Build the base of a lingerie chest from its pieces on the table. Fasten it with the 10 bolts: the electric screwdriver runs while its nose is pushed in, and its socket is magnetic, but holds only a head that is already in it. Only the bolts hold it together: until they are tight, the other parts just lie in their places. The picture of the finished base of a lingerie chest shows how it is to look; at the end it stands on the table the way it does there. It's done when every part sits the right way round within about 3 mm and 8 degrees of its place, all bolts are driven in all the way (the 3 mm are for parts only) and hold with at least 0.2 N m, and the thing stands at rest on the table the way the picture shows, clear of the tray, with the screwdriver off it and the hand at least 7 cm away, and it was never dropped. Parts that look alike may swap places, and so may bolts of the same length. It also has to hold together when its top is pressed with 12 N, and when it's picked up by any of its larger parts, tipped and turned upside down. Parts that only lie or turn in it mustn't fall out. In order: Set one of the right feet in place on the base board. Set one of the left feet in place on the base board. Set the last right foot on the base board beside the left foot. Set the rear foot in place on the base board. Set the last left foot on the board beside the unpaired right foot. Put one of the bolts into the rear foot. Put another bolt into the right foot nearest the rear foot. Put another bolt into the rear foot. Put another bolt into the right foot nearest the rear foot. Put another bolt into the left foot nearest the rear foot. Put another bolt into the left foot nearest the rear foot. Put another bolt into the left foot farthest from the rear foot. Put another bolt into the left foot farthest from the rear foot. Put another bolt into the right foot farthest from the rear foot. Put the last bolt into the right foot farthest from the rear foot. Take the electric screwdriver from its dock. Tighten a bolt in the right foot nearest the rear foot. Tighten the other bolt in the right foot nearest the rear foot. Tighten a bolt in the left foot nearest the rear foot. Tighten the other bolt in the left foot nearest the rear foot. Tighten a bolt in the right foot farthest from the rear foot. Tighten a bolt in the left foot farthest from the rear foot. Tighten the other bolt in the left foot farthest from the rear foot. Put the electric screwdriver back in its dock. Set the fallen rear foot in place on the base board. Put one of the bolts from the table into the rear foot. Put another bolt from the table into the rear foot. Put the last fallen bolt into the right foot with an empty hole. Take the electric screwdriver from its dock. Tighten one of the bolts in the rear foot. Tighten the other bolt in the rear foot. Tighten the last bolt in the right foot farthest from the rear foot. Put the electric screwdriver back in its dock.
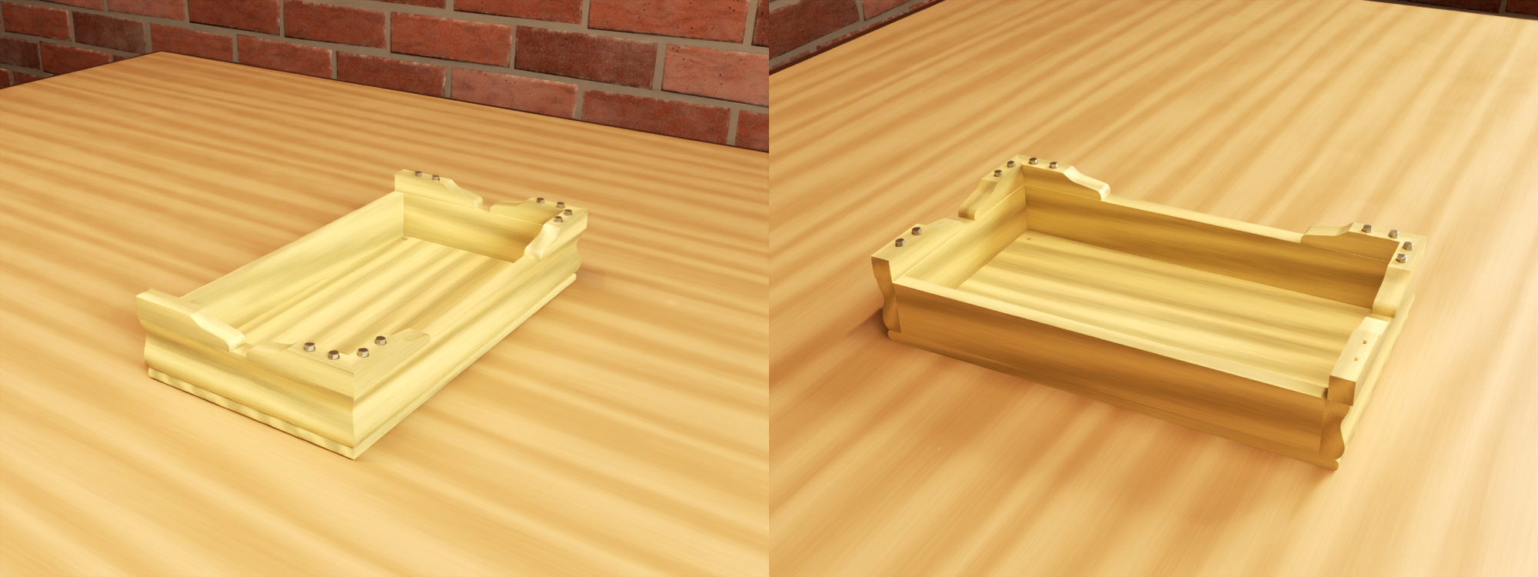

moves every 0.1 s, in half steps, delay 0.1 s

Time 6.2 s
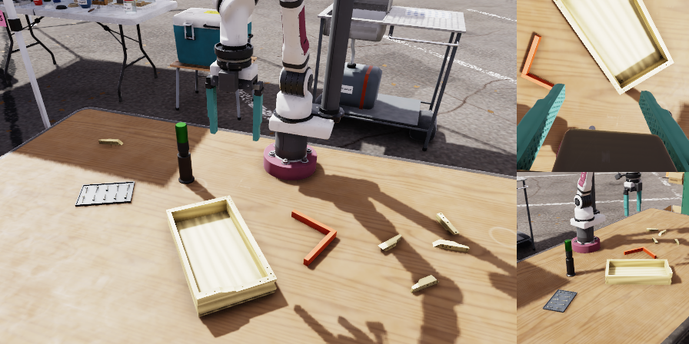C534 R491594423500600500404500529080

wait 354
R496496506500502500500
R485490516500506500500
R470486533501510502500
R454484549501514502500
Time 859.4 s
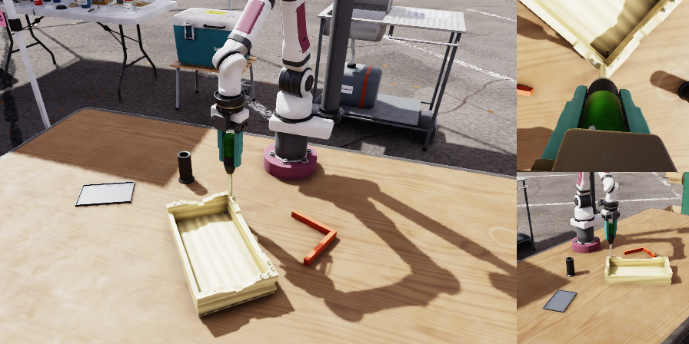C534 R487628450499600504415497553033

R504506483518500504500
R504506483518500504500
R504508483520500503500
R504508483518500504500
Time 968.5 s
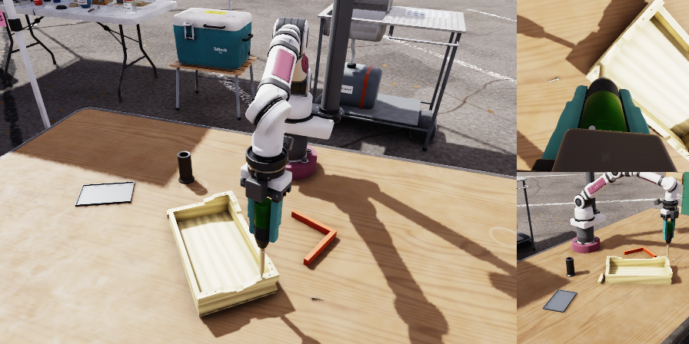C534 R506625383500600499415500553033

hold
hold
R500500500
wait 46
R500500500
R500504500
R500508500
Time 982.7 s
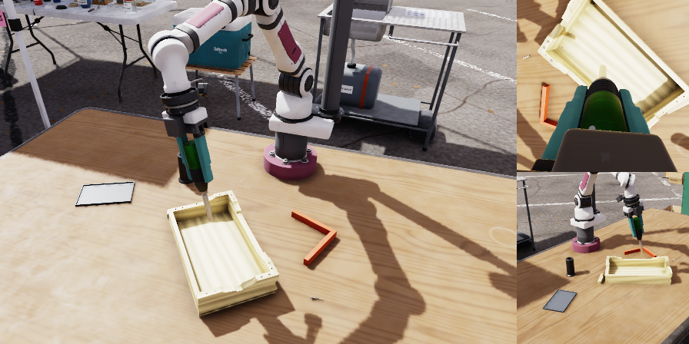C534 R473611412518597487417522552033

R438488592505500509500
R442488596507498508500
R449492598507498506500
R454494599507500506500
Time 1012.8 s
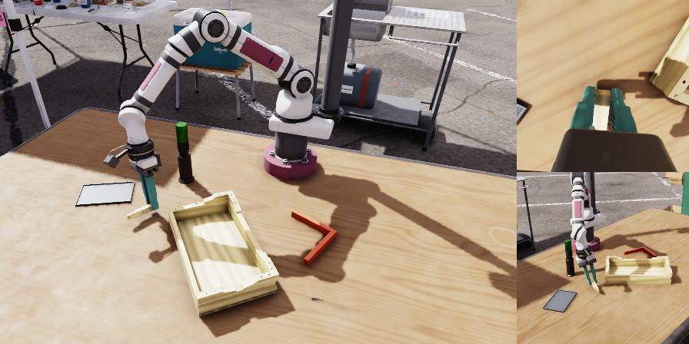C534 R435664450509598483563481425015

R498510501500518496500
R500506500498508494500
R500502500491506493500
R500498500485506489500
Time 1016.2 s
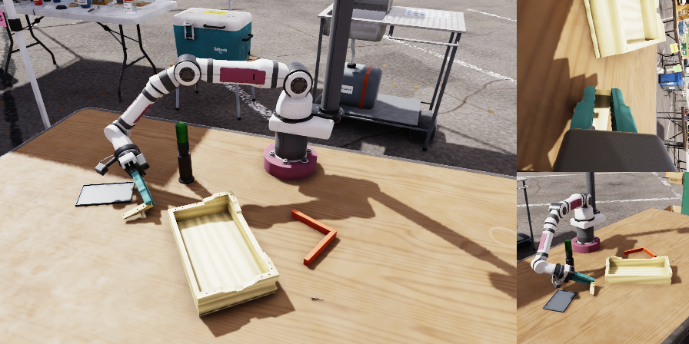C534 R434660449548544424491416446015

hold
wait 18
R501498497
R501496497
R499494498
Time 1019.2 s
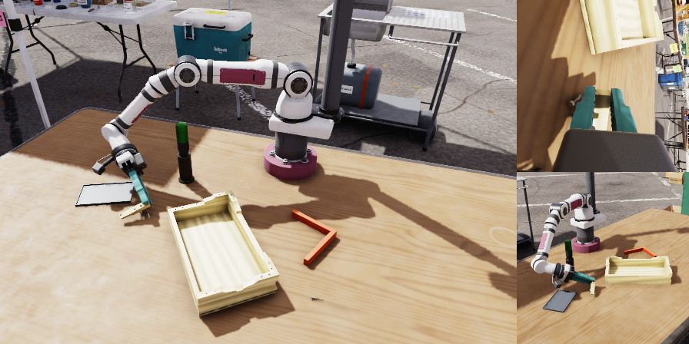C534 R432659448549543424491416446015

R490500495
R490500495
R490500495
R490500495
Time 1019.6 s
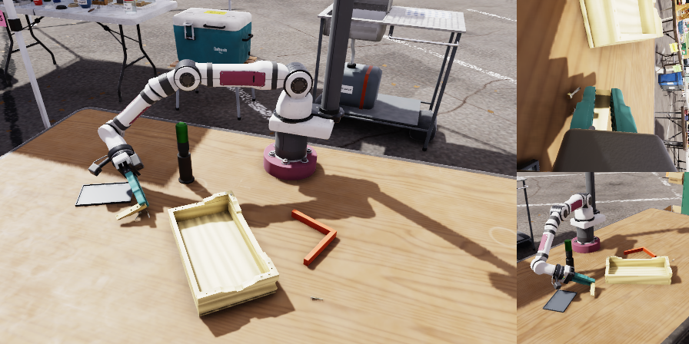C534 R430659447549543424491416446015

hold
hold
hold
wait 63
R500496500499498503500
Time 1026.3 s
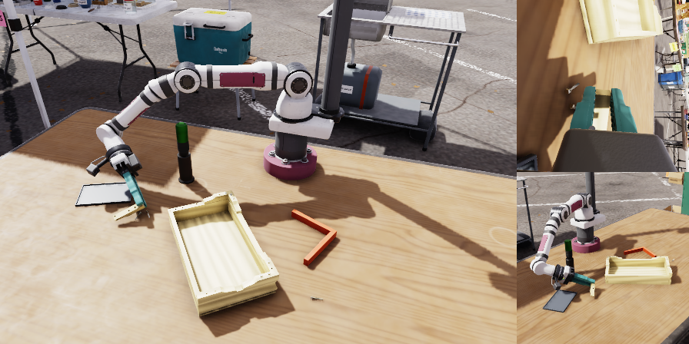C534 R429659446548543424491416446015

R501490497497498503500
R505482492493496509500
R511478485485492518500
R519476478475486531500
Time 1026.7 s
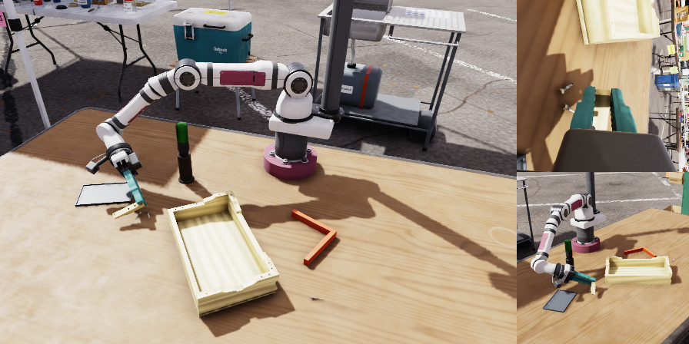C534 R430657445548543424496414449015

R527476471466480541500
R534478466461476549500
R538482464458474554500
R540484464457474557500
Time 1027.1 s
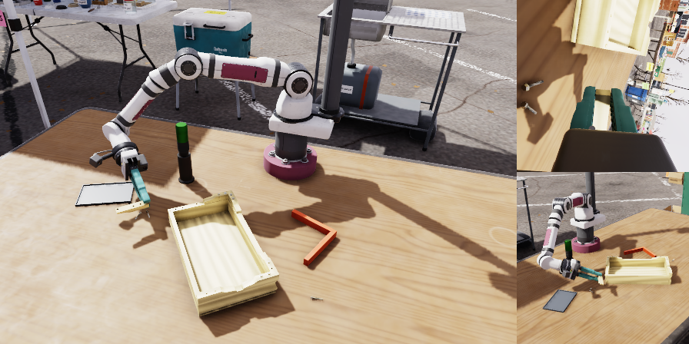C534 R436653439546539421529409472015

R542486465458474559500
R545488466460474558500
R544488469460474560500
R544490470462474559500
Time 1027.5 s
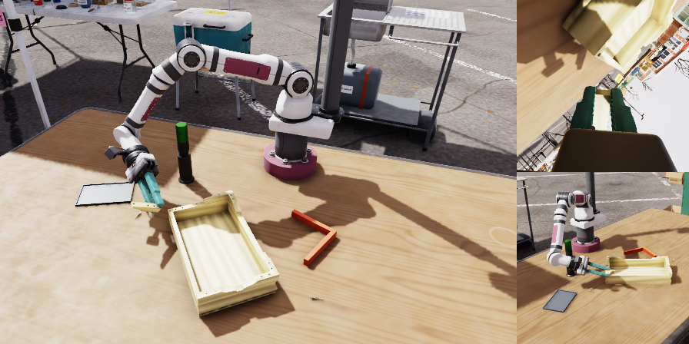C534 R445650432545535418567426505015

R547492472463476561500
R549494471463476561500
R548494474465474560500
R550496473467472561500
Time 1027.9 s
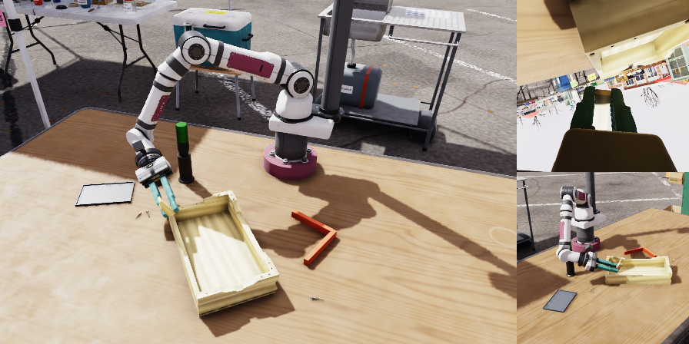C534 R454649425544534417588466533015

R550496475468472563500
R551496477466472564500
R552498478467472561500
R550498479469470561500
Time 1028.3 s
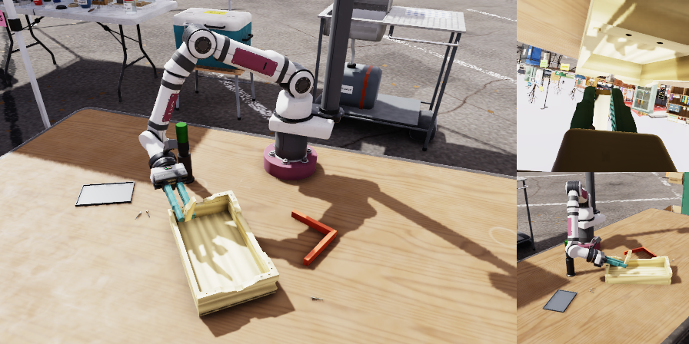C534 R464648420545536418584516552015

R553500482470468563500
R554502484470468563500
R555502486469468561500
R553504489471466560500
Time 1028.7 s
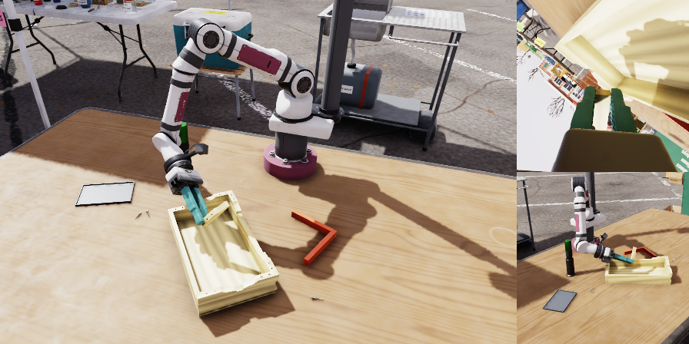C534 R475648416546539420554559560015

R554506490471464560500
R555508492471464558500
R554510497472464555500
R547512500475468552500
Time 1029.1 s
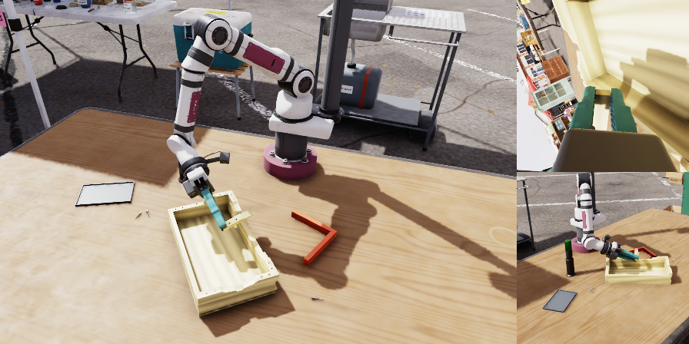C534 R486649414548543424508584553015

R537514501479474542500
R528514500485480529500
R515512501494488517500
R507510502496494508500
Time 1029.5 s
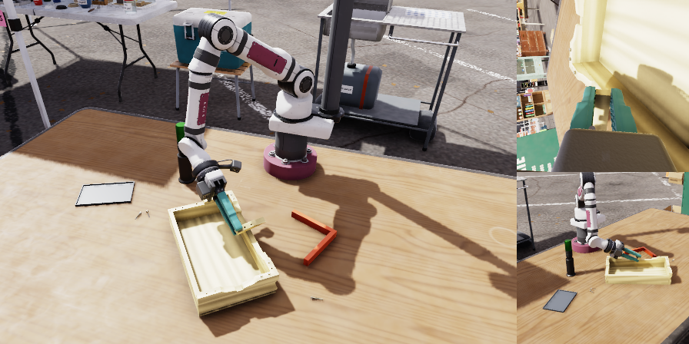C534 R493652414549546426476589540015

R503504501499498503500
hold
hold
hold
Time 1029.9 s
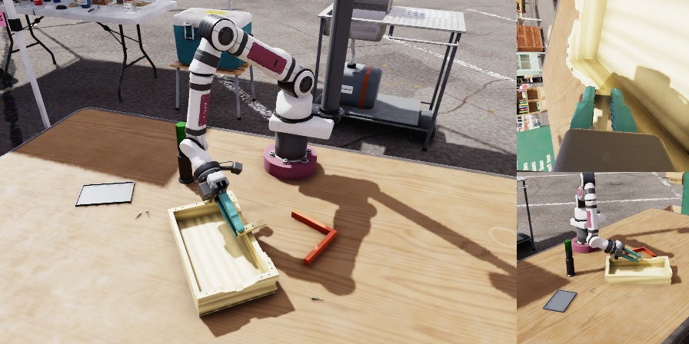C534 R494653414549547427474588539015

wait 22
R500502500
R500506500
R501510497
R501510497500498500500
R499508498500498500526
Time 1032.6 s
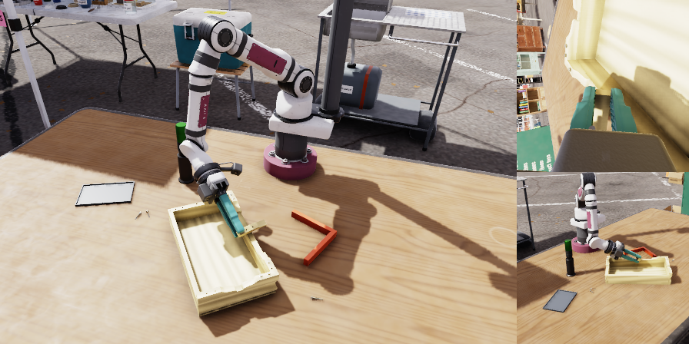C534 R494654414549547427474588539015

hold
R500502500
hold
hold
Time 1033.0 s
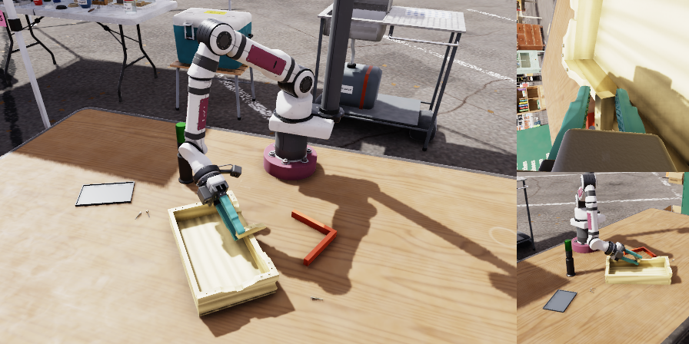C534 R494655414550547427474588539034

hold
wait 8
R498498505
R493494511
R491486516506496498500
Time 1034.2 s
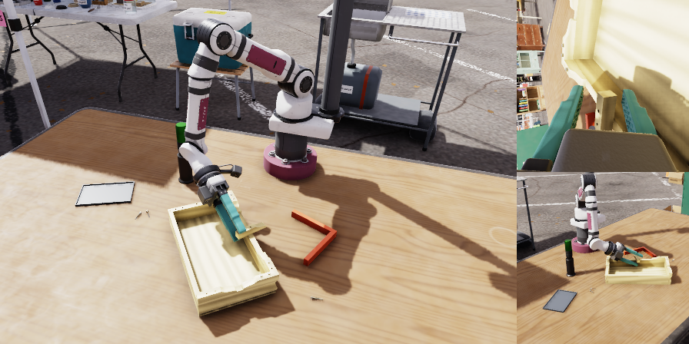C534 R494655414550547427474588539041

R492480518514490497500
R497476520528484500500
R503476520541478506494
R509474514552478515500
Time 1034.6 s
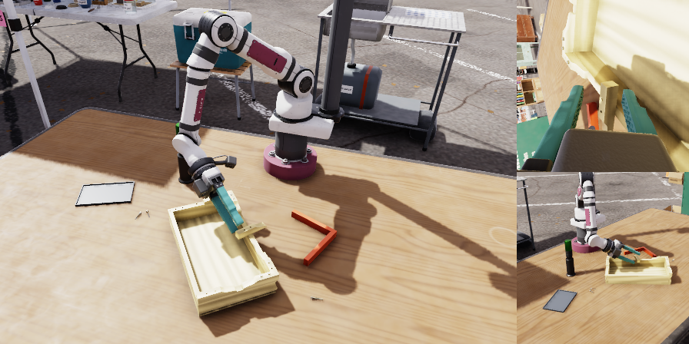C534 R493651418554553435472584546041

R514476510563480526500
R517478506563486538500
R518480504558494547500
R519486499549500552500
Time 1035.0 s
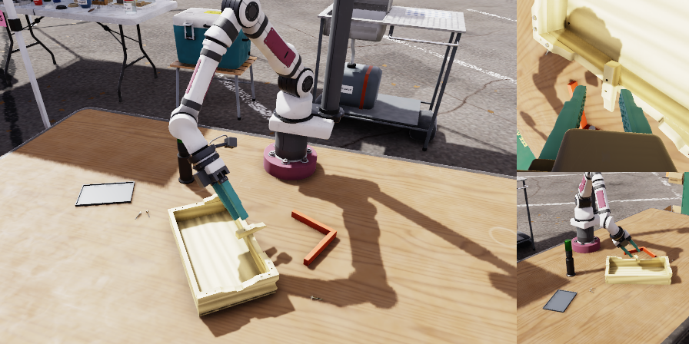C534 R495646420549582470453554570035

R518494497540506555500
R514504497528508551500
R511510496516508543500
R507514497509506529500
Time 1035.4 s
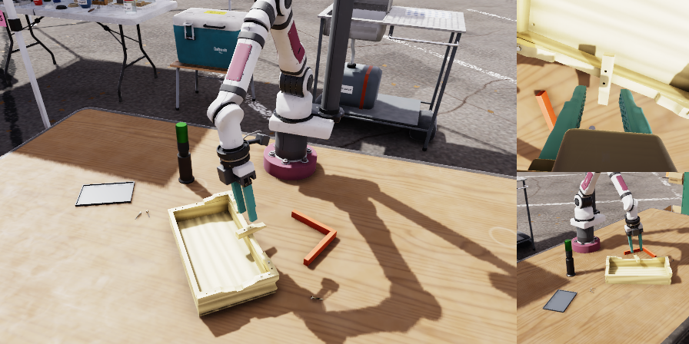C534 R498645420515599495443512581035

R504514499504504516500
R502510499
hold
hold
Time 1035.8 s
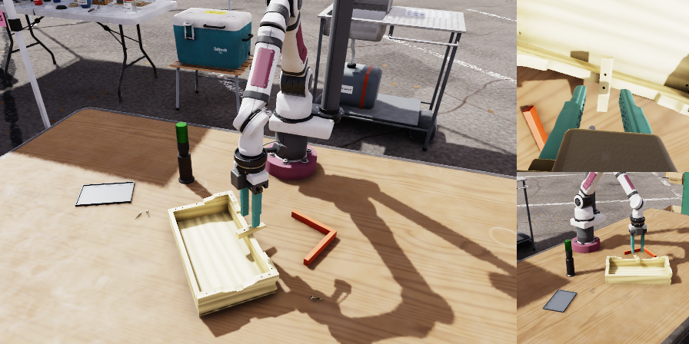C534 R500647419501600499444501583035

hold
hold
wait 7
R498504501
R499512503
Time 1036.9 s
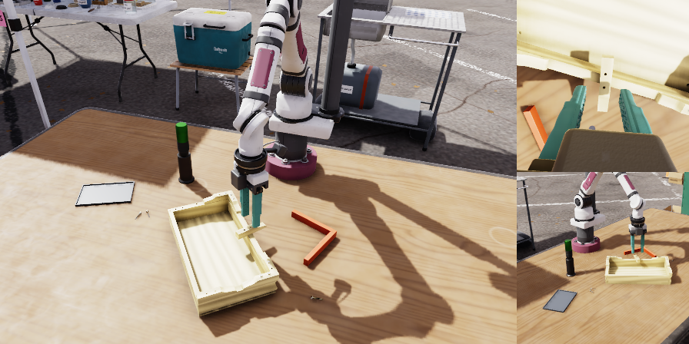C534 R500647419501600499444502583035

R499522503500498500500
R499528503
R499530503
R499526503
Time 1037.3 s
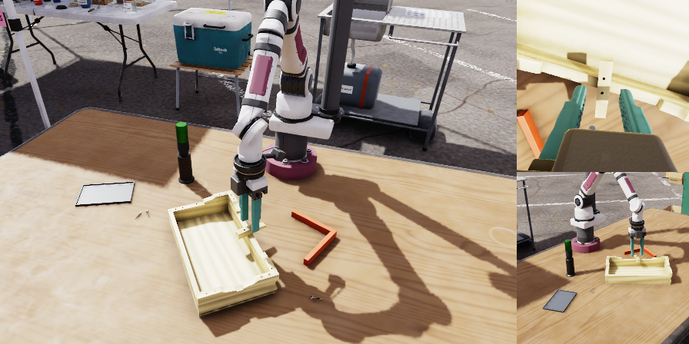C534 R499652420501600499444501583035

R500520500
R500514500
R500508500
hold
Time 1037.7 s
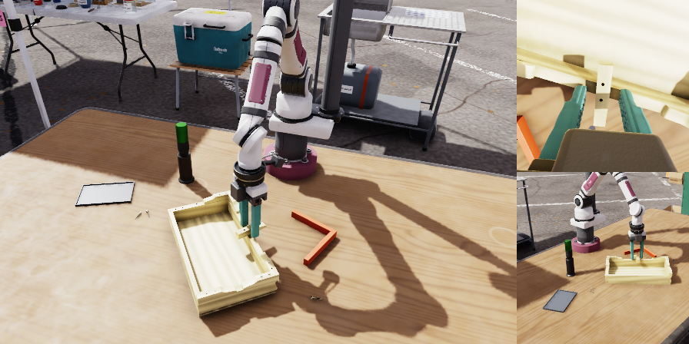C534 R499656420501600499444501583035

hold
R500500500500500500465
hold
hold
hold
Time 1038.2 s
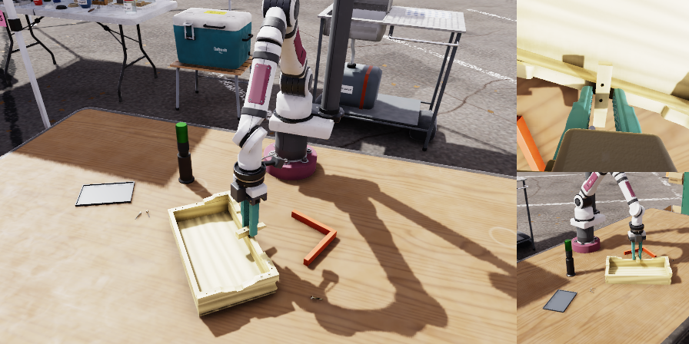C534 R499656420501600499444501583014

hold
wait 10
R498494501
R494484502
R482474509500504500500
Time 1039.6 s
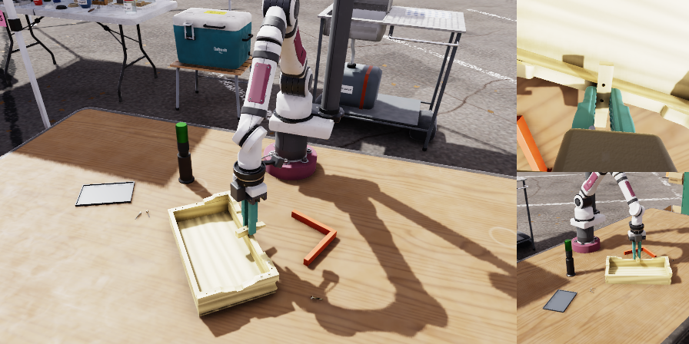C534 R499655420501600499444502583013

R468468516501506502500
R448466526501508502500
R433470532501510502500
R420478538502512499500
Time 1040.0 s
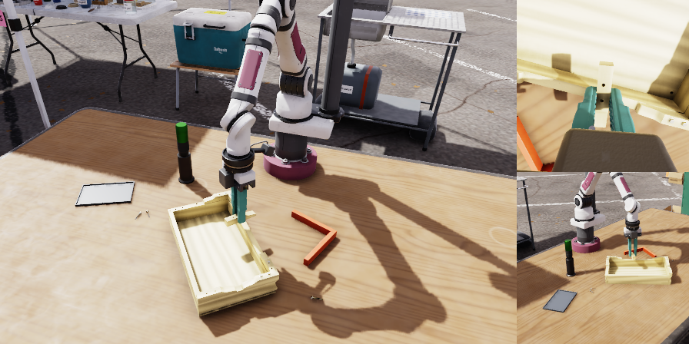C534 R491649424501600498447502585013

R415486541503512501500
R411494542501512502500
R411502542501512502500
R413512541501512502500
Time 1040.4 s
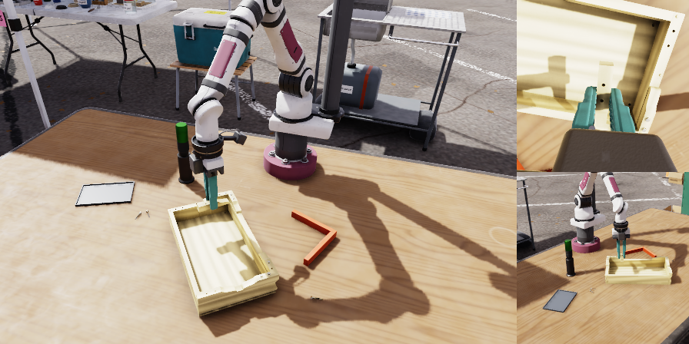C534 R474646433502600498455502589013

R419520539501510504500
R432528534501510504500
R448530526501508504500
R466526517501506502500
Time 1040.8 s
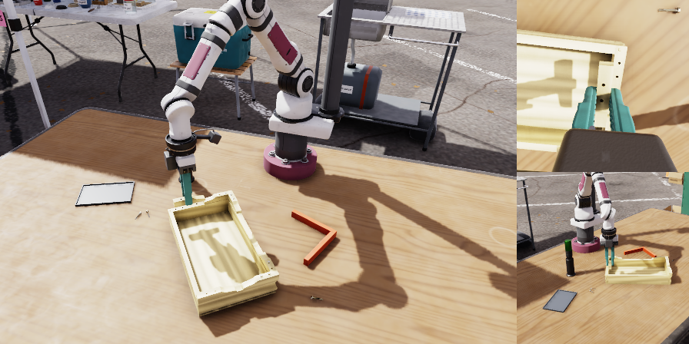C534 R459651440501600499462501592013

R482520509
R493512505
R499506503
R500502500
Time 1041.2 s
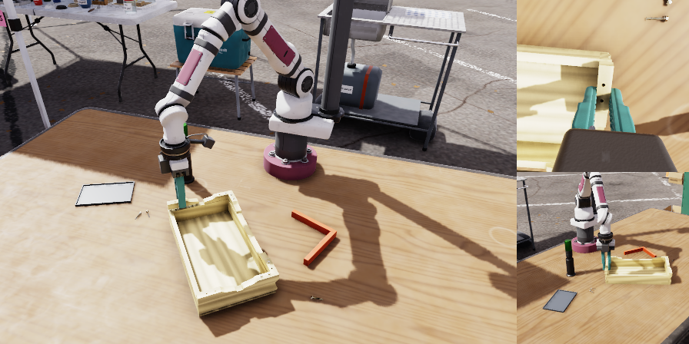C534 R455654442500600499463501593013

hold
hold
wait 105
R501504502
R499506503501500502500
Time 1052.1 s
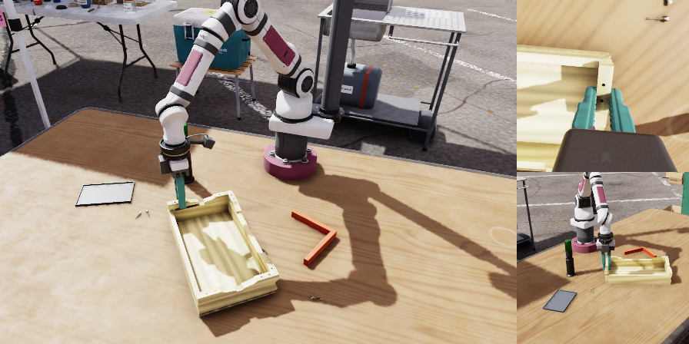C534 R455654442500600499463501593013

R499508503
R500506500
R500506500
R500506500
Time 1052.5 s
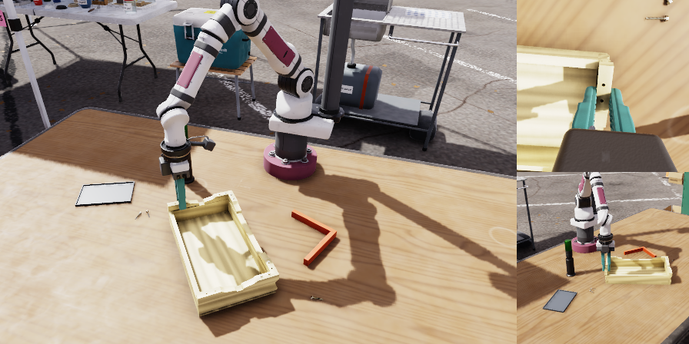C534 R455656442499600499463500593013

hold
R500504500
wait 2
R500504500
hold
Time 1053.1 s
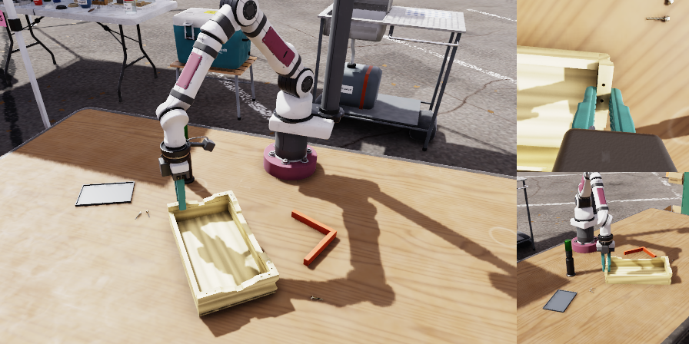C534 R455656442500600499463500593013

hold
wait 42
R500504500498500501514
R500504500498500501511
hold
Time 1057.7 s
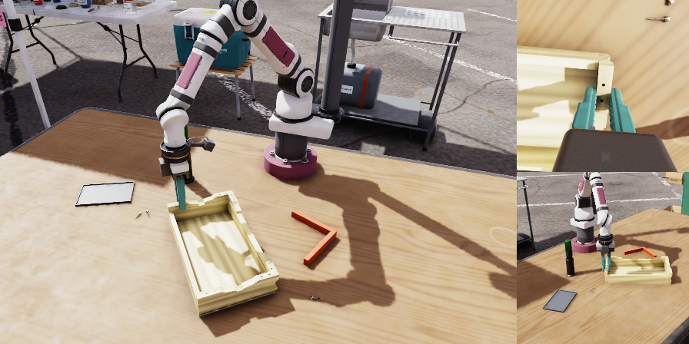C534 R455656442500600499463501593019

hold
hold
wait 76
R500494500
R500488500
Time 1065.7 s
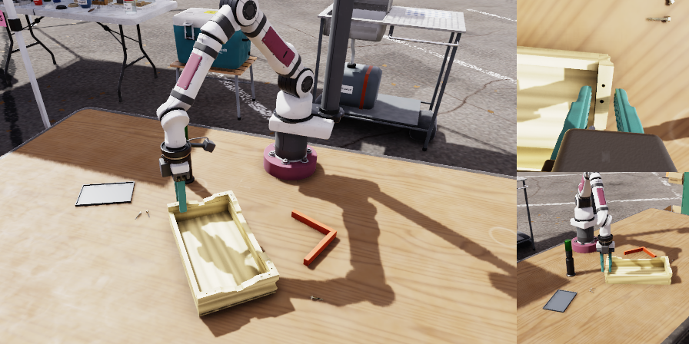C534 R455657442499600499463501593024

R500482500
R496476500500496500500
R484470504496488501500
R469470507493476503488
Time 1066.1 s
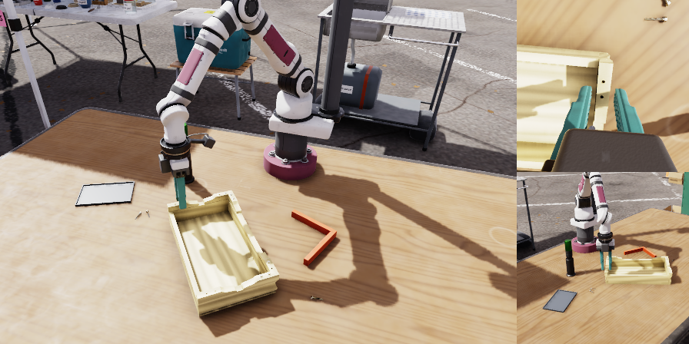C534 R455653442499600499462501593024

R448478509489462506500
R429488510488450509500
R419504511485440512500
R415520513484436515500
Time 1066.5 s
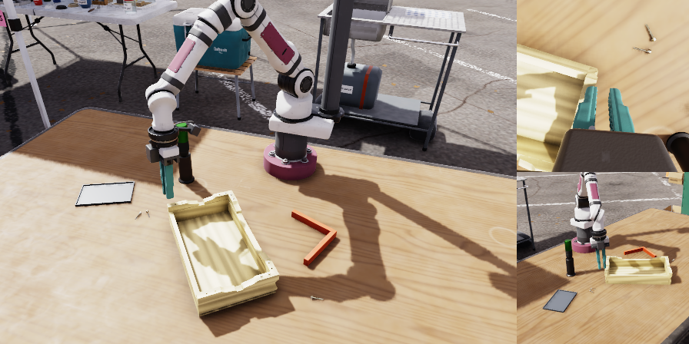C534 R445648444497600491441505580012

R423538512485438516500
R435550509485444518500
R454552509489456517500
R470546505492468514500
